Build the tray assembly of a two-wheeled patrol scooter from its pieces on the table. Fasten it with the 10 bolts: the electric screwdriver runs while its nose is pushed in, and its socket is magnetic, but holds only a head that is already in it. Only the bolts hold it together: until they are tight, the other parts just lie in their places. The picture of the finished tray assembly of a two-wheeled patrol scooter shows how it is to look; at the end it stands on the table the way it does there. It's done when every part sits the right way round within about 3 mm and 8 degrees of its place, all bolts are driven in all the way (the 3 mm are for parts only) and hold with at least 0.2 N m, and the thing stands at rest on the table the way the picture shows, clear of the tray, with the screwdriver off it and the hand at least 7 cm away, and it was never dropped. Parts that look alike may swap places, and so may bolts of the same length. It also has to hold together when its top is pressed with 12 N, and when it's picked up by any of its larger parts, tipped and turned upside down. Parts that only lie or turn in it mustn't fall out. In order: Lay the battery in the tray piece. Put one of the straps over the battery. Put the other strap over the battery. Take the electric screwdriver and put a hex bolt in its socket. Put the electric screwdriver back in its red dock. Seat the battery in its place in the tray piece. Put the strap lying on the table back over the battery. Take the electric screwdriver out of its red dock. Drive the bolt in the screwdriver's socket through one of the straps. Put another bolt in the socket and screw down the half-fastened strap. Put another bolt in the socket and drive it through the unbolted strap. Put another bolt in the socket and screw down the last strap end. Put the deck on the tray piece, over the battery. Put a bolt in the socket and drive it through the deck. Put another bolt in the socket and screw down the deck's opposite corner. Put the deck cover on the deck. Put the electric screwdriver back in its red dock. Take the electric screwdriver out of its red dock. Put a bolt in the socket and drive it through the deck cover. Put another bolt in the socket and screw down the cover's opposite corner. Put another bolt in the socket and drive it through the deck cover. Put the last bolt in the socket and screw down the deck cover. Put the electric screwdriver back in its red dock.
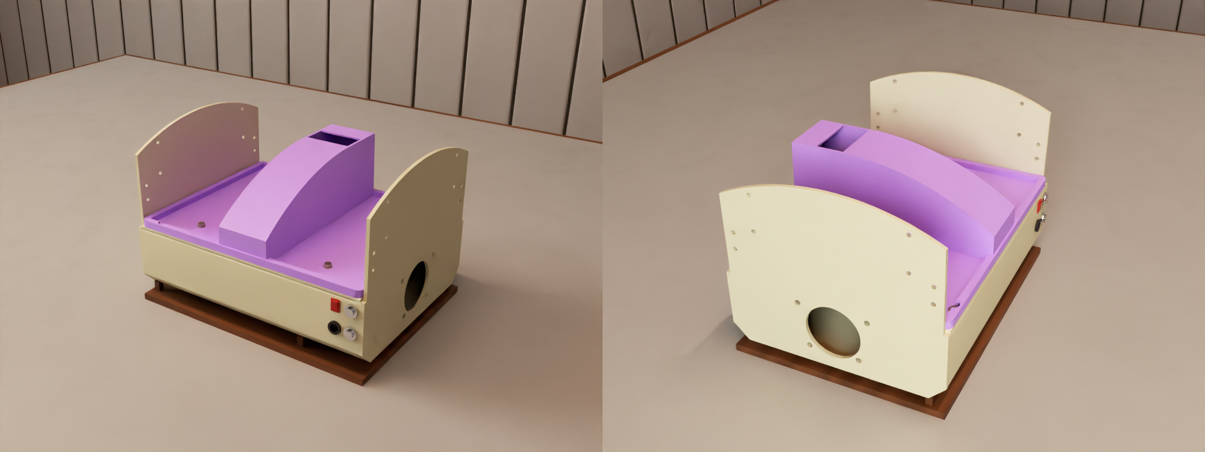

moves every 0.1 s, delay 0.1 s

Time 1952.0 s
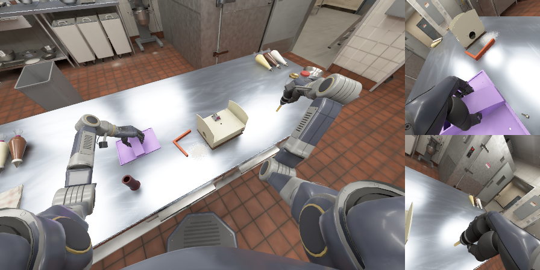C554 R595599371505595529516470594017t511534623i527568626m506563626r490543556l479542551e566619291 L408661350500600500413499451037t516479624i521429625m504426625r487428621l472427610e405615267

Rm500485493
hold
Rt507530487
hold
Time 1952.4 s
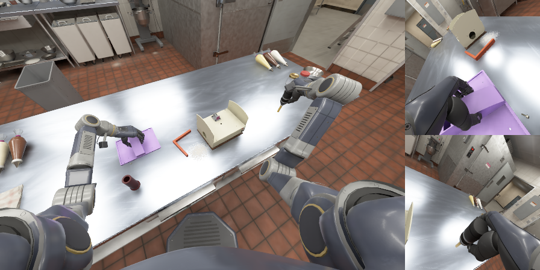C554 R595599371505595529516470594016t510534623i524567626m506562625r490543556l479542551e566619291 L408661350500600500413499451037t515479624i520429625m504427625r487428621l472427610e405615267

hold
hold
Rm499486493
hold
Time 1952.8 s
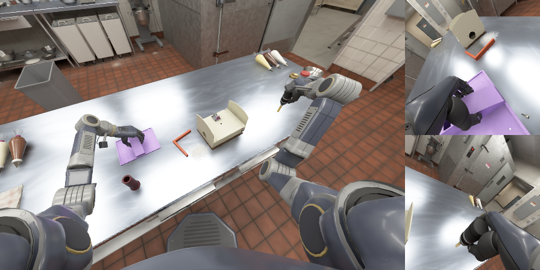C554 R595599371505595529516470594016t510534623i524567626m506562625r490543556l479542551e566619291 L408661350500600500413499451037t515479624i520429625m504427625r487428621l472427610e405615267

hold
hold
Rt505516493m500491496 Ll500501500
R500501499 Lt500476494
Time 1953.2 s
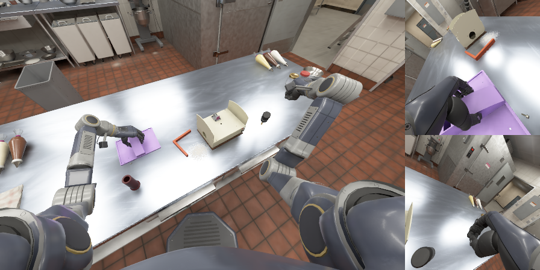C554 R595599371505595530516470594000t514551618i521552622m506555622r490543556l479542551e566619292 L408661350500600500413499451036t515479624i520429625m504428625r487428621l472427610e405615267

Ri500493498m500491497 Ll500502500
Rt504514492i499492497m499490496
Rt504515492i499491497m499490496
Rt504516492i498491497m499490496
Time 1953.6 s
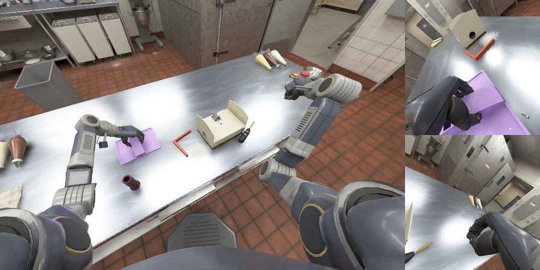C554 R595599371505595529516470594000t515551618i522551622m505552622r490543556l479542551e566619292 L408661350500600500413499451036t515479624i520429625m504428625r487429621l472428610e405615267

Ri499491496m500491496
Rt504516492i498490496m500491496
Rt504516491
Rt503516491i498490496m501492496
Rt504516491i498489495m501492496
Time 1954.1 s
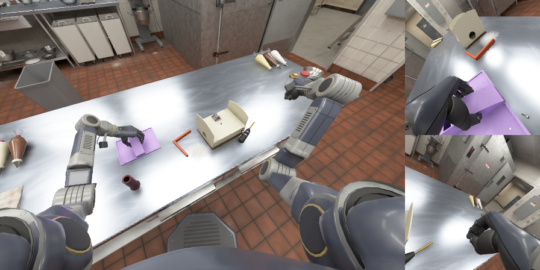C554 R595599371505595529516470594000t515552619i522551623m505549621r490543556l479542551e566619292 L408661350500600500413499451036t515479624i520429625m504428625r487429621l472428610e405615267

Rt503517491
Ri497488495
Rt502518490m499491495
Ri497487494
Ri497486494
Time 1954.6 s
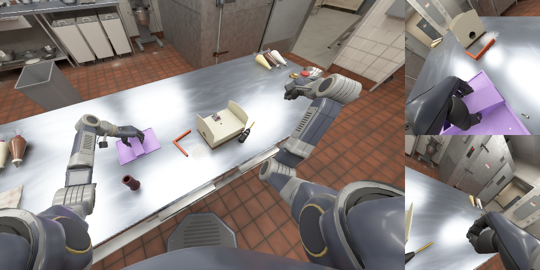C554 R595599371505595529516470594000t518552620i523554625m508548622r490543556l479542551e566619292 L408661350500600500413499451036t515479624i520429625m504428625r487429621l472428610e405615267

Rt501519489
Ri498484493
Lt500476493
hold
Rm498491495 Ll501502499
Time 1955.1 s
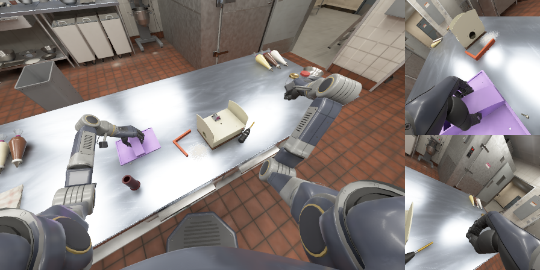C554 R595599371505595529516470594000t518552620i523553625m507548622r490543556l479542551e566619292 L408661350500600500413499451036t515479624i520429625m504428625r487429621l472428610e405615267

hold
Rt502519489
Rm500496498
Rt504516491
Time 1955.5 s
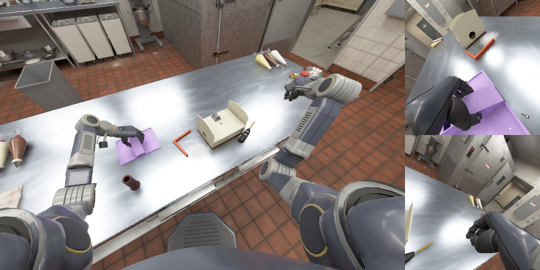C554 R595599371505595529516470594000t514557618i523550624m504542618r490543556l479542551e566619292 L408661350500600500413499451036t515479624i520429625m504428625r487429621l473428609e405615267

hold
Ll500501500
hold
Lt499476494
hold
hold
hold
hold
hold
hold
hold
hold
hold
hold
hold
hold
Ll500502500
hold
hold
hold
hold
hold
Ll500502500
hold
hold
Lm501507498
hold
hold
hold
hold
hold
hold
hold
hold
hold
hold
hold
hold
hold
hold
hold
hold
hold
hold
Lt499475493
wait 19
Ll501502500
Li501513497
Lm500508498
Li500513497l500501500
hold
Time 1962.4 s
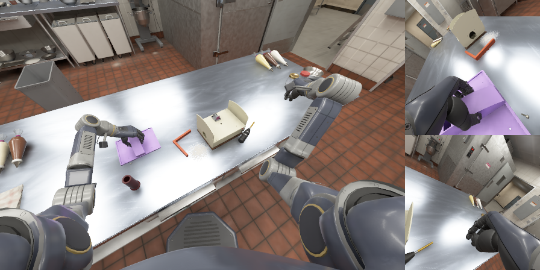C554 R595599371505595529516470594000t514560616i522547623m504541619r490543556l478542551e566619292 L408661350500600500413499450036t514479624i522429625m504428625r487428621l473429609e405615267

Rt504508495
hold
Lt501476493
hold
hold
hold
hold
hold
hold
hold
hold
hold
hold
Lt502476494l499501500
hold
hold
Ll500502500
Lt502475493
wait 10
Ll501502500
hold
Lm500507497
hold
Lt503475493l500501500
hold
hold
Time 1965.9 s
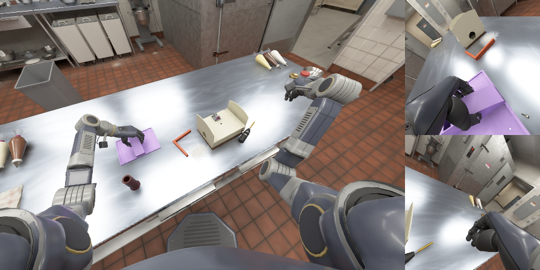C554 R595599371505595529516470594000t514562615i522545622m505540618r490543556l479542551e566619292 L408661350500600500413499451036t515479624i521429625m504428624r487429621l472429609e405615267

hold
hold
hold
hold
Lr501502500
hold
hold
Lr500503500
hold
hold
Lm500507498r500503499
Lr500504499
hold
Lr500503500
hold
hold
Lr501504499
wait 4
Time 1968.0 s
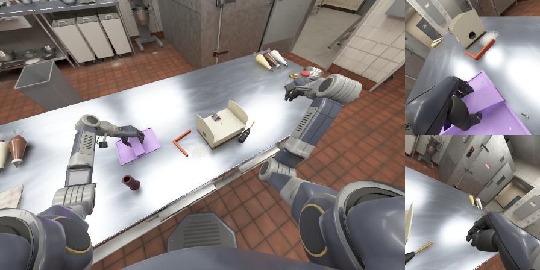C554 R595599371505595529516470594000t514562615i521545621m505540618r490543556l479542551e566619292 L408661350500600500413500451036t515479624i521429625m504428624r488429622l472429609e405615267

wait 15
Lr500504499
hold
hold
hold
Lt502475493
Lm501507498
hold
hold
hold
hold
hold
hold
L501497499
L500499499
Lt501475493
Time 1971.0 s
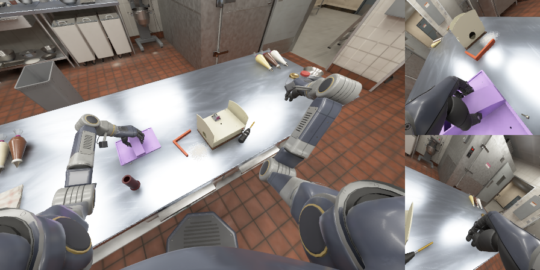C554 R595599371505595529516470594000t514562615i521545621m505540618r490543556l479542551e566619292 L408661350500600500413499451036t516479624i521429625m505428625r488429622l472429609e405615267

Ll500501500
Ri499496498 Li499514497l500502500
hold
hold
Rt504503498 Lm500506499
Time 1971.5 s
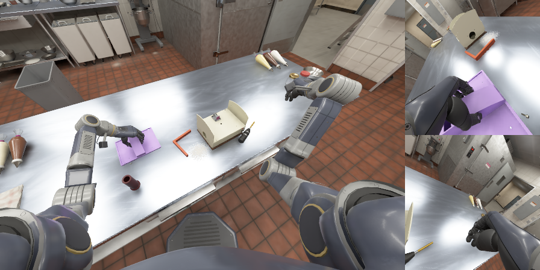C554 R595599371505595529516470594000t515566613i521542620m505540618r490543556l479542551e566619292 L408661350500600500413499451036t516479624i521429626m505428625r488430622l472430610e405615267

Ll500502500
L502491499
L505476499
L509465500501499500500i500514496
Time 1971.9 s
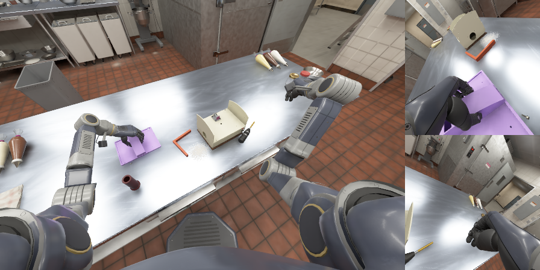C554 R595599371505595529516470594000t515567612i520541620m505540618r490543556l479542551e566619291 L409656350500600500413500451036t516479624i521429626m504428625r488430622l472431610e405615267

L515462501
L519461503
L522460505501500499500m500506498l501501500
L523459504501500498500
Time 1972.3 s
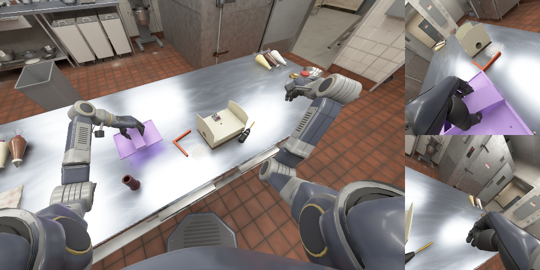C554 R595599371505595529516470594000t515567612i520541620m505540618r490543556l479542551e566619292 L417639351500600501413501450036t516479624i521429625m504428625r488430622l472431610e404613270

L523459502e496489512
L524459503501500498500
L527460504l500501499
L531465505501500498500
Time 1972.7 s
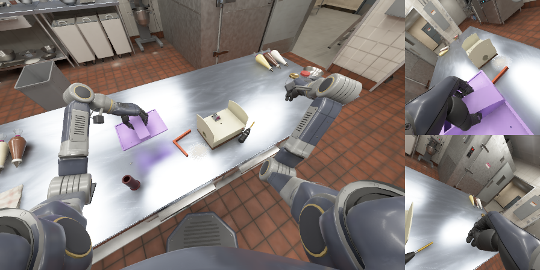C554 R595599371505595529516470594000t515567612i520541620m505540618r490543556l479542551e566619292 L428621353503600502413503450036t516479624i521429625m504428625r488430622l473431609e404608276

L536474507501499498500
L541481508502499497500l500501500
L545488508502500497500
L546494508502500497500e514499512
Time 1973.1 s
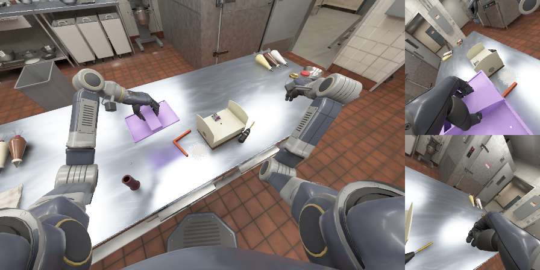C554 R595599371505595529516470594000t515567612i520541620m505540618r490543556l479542551e566619292 L446612357506600504414507450036t516479624i521429625m504428625r488430622l472431609e408606283

L546498507502500497500
L546499507502499497500
L546499508502499497500
L545498508
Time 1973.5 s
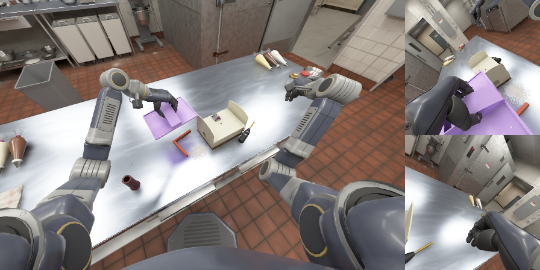C554 R595599371505595529516470594000t515567612i520541620m505540618r490543556l479542551e566619291 L467612361511599506415512449036t516479624i521429625m504428625r488430622l472431609e416607288

L545499508502500498500
L545498507502499497500e517497512
L545497506502499497500
L544496507502500497500m500507498
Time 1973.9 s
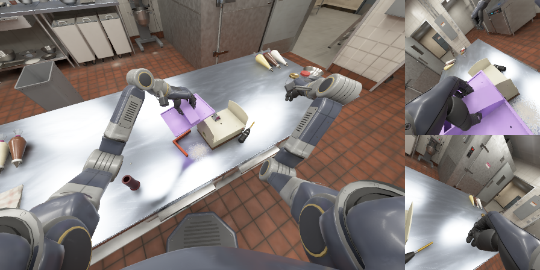C554 R595599371505595529516470594000t515567612i520541620m505540618r490543556l479542551e566619292 L488611365514599508416516449036t516479624i521429625m504428625r488430622l472431609e424605294

L544497507502500497500
L544497507503499497500
L545497508503499497500
L545497508502500497500
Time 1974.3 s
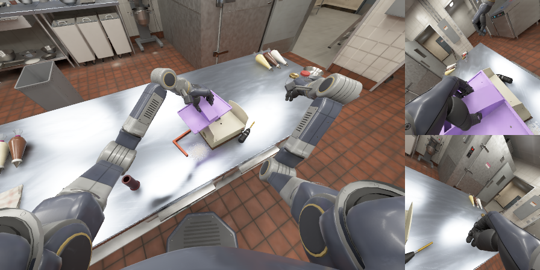C554 R595599371505595529516470594000t515567612i520541620m505540618r490543556l479542551e566619292 L508610370518598511417521449036t516479624i521429625m504429625r488430622l472431609e434602299

L543498507502500497500e523489510
L537498506502499497500
L530498504502499497500
L519498502
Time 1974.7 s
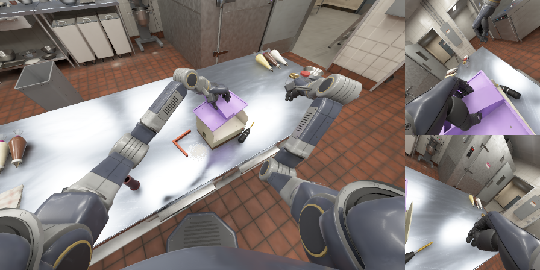C554 R595599371505595529516470594000t515567612i520541620m505540618r490543556l479542551e566619291 L526610373522597513418525449036t516479624i521429625m504429625r488430622l472431609e444598302

L507499500
hold
hold
hold
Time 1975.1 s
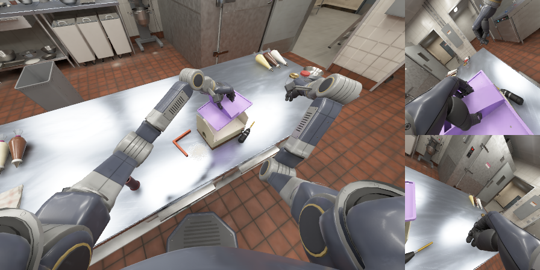C554 R595599371505595529516470594000t515567612i520541620m505540618r490543556l479542551e566619291 L528610373522597513418526449036t516479624i521429625m504429625r488430622l472431609e446598303

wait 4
Lt500475494
hold
hold
Lt500475493
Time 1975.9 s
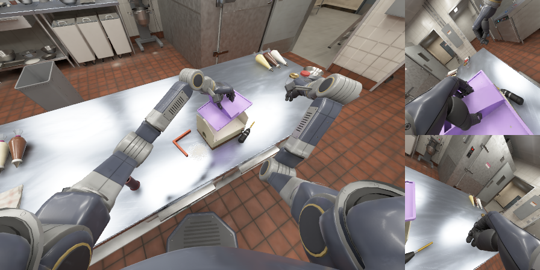C554 R595599371505595529516470594000t515567612i520541620m505540618r490543556l479542551e566619291 L528610373522597513418526449036t516479624i521429625m504429625r488430622l472431609e445598303

hold
Lr500503499
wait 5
Lm501507497
hold
hold
Li499513497
hold
hold
hold
